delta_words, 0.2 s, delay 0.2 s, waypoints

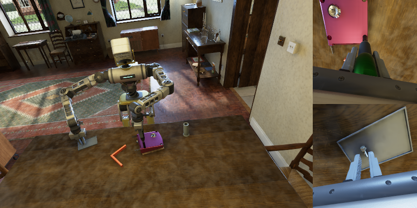R -684 956 949, 0 100 1, 98 0 17, 18. L -184 792 827, 1 100 1, 2 1 -100, 34. Base. Camera 987, -6 57 82, 99 11 0

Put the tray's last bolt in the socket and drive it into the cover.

R right 2 down 14 away 2 cw 2 L up 40 tipaway 0 close 10 B500500500
